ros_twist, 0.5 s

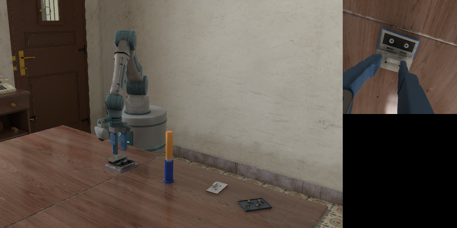R 504 269 835, 1 0 -100, 100 -5 1, 44. Base. Camera 1737 1486 1505, -78 -56 -27, -59 81 1

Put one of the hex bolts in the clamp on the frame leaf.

twist: {linear: {x: -0.002, y: -0.001, z: 0.031}, angular: {x: 0.00, y: 0.00, z: 0.00}}
gripper: {position: 0.044}
cmd_vel: {linear: {x: 0.000, y: 0.000}, angular: {z: 0.000}}
